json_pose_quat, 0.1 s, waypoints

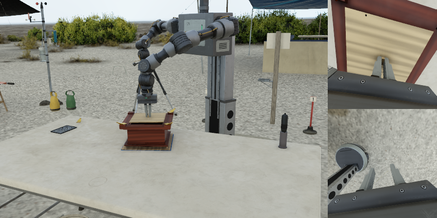R 180 -580 238, 0 0 -100, 9 -100 0, 43. L 592 132 168, -1 2 -100, 78 -63 -2, 7. Base. Camera 1571 1727 698, -55 -80 -26, -82 57 -2
{"right": {"position": [0.180, -0.580, 0.238], "rotation": [0.000, 0.999, 0.046, 0.001], "gripper": 0.043}, "left": {"position": [0.592, 0.132, 0.168], "rotation": [0.012, -0.903, -0.430, -0.001], "gripper": 0.007}, "base": [0.000, 0.000, 0.000]}

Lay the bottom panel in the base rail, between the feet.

{"right": {"position": [0.180, -0.581, 0.238], "rotation": [-0.001, 0.999, 0.040, 0.002]}, "left": {"position": [0.592, 0.132, 0.164], "rotation": [0.003, -0.905, -0.426, 0.014], "gripper": 0.000}}
